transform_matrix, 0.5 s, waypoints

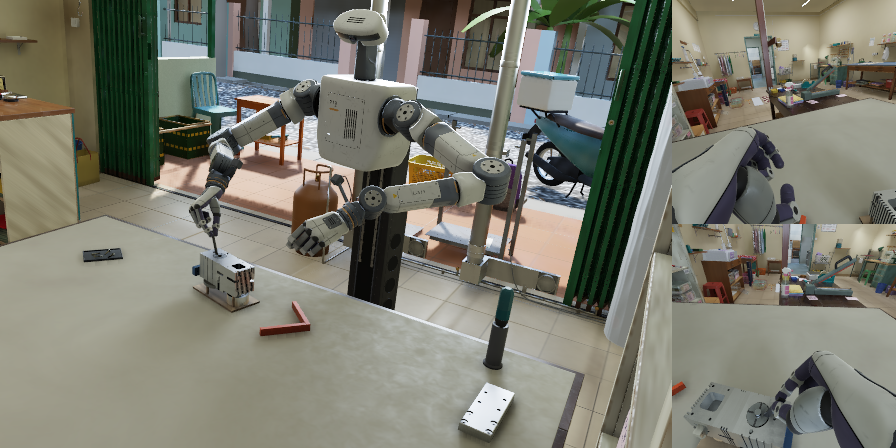R 589 -38 171, 5 55 -83, 100 -6 3, 0, tips 17 41 124, 17 54 125, 7 45 63, -10 43 56, -22 42 51. L 578 291 232, 34 -51 -79, -94 -21 -27, 11, tips 18 -28 106, 17 -65 108, 6 -43 74, -10 -40 66, -22 -39 59. Base. Camera 1477 1260 778, -69 -64 -34, -70 71 9
right matrix: 0.032 0.998 0.055 0.589 0.830 -0.057 0.555 -0.038 0.557 0.028 -0.830 0.171; gripper: 0.000; thumb: 0.017 0.041 0.124; index: 0.017 0.054 0.125; middle: 0.007 0.045 0.063; ring: -0.010 0.043 0.056; little: -0.022 0.042 0.051
left matrix: 0.028 -0.940 0.339 0.578 -0.833 -0.210 -0.512 0.291 0.553 -0.268 -0.789 0.232; gripper: 0.011; thumb: 0.018 -0.028 0.106; index: 0.017 -0.065 0.108; middle: 0.006 -0.043 0.074; ring: -0.010 -0.040 0.066; little: -0.022 -0.039 0.059
base: 0.000 0.000 0.000

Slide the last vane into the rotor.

right matrix: 0.029 0.998 0.063 0.588 0.934 -0.050 0.355 -0.025 0.357 0.048 -0.933 0.172; thumb: 0.019 0.050 0.121; index: 0.018 0.046 0.121; ring: -0.010 0.044 0.056; little: -0.021 0.041 0.051
left thumb: 0.018 -0.029 0.106; middle: 0.006 -0.044 0.073; little: -0.021 -0.039 0.059
